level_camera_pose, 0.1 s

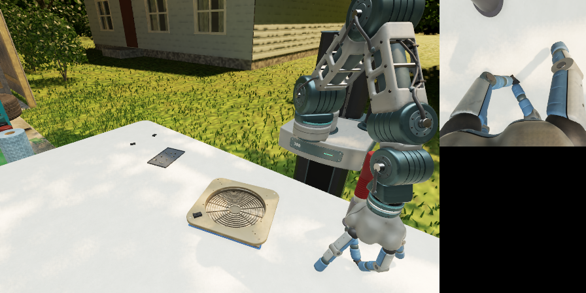R 328 493 363, 0 100 0, 15 0 -99, 5, tips 0 -13 157, 102 0 154, 0 10 158, -103 0 154. Base. Camera 523, 0 47 88, 100 0 0
R582623341500600500515500401005t500500500i500500500m500500500r500500500 B500500500

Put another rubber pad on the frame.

R582622341500600500515500401000t500511495i496500502m500482489r500500499
